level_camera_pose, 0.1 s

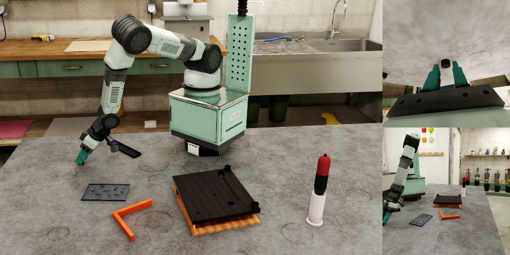R -423 684 1260, -56 82 10, -16 1 -99, 32. Camera 712, 0 40 92, 100 0 0
R394671565444582510484501401032

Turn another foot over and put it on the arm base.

R394673565444582510484500401032
